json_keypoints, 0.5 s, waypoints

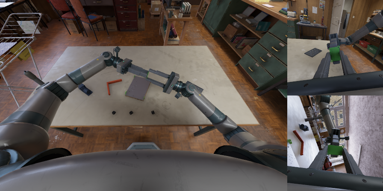R 557 -40 228, 34 92 18, 26 -28 92, 50. L 563 -20 231, -33 -93 -18, -91 27 31, 31. Base. Head -1 56. Camera 126 -1 652, 55 0 -84, -1 -100 0
{"right": {"points": [516.4, -150.6, 205.6, 547.6, -30.0, 195.3, 565.9, -49.5, 259.9]}, "left": {"points": [602.7, 91.4, 251.8, 539.5, -12.9, 238.4, 586.5, -26.7, 222.6]}, "base": [0.0, 0.0, 0.000], "head": [-0.009, 0.986]}

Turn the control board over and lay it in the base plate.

{"right": {"points": [516.4, -149.7, 205.7, 545.7, -27.2, 188.9, 567.9, -50.6, 266.4]}, "left": {"points": [602.9, 91.3, 251.7, 540.7, -13.3, 238.0, 585.8, -26.5, 222.8]}, "base": [0.1, 0.1, 0.000], "head": [-0.011, 0.986]}
